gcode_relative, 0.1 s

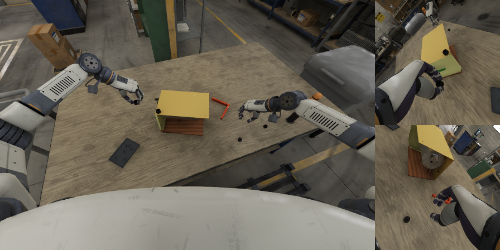R 519 -300 143, 0 0 -100, 64 77 0, 26, tips 15 26 125, 23 67 126, 7 67 126, -10 41 66, -21 39 59. L 567 256 221, 0 0 -100, -18 98 0, 15, tips 15 -32 124, 24 -61 126, 7 -64 126, -10 -42 59, -22 -41 54. Base. Head 0 58. Camera 119 0 717, 53 0 -85, 0 -100 0

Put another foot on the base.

T1 G91 G1 X0.0 Y0.0 Z0.0 A0.0 B0.0 C0.0 S25.6
T2 G91 G1 X13.8 Y-16.8 Z5.9 A0.0 B0.0 C0.0 S0.0
T2 M100 (thumb) 0.0 0.5 1.0
T2 M100 (ring) 0.0 1.0 1.0
T2 M100 (little) -0.8 0.0 1.0
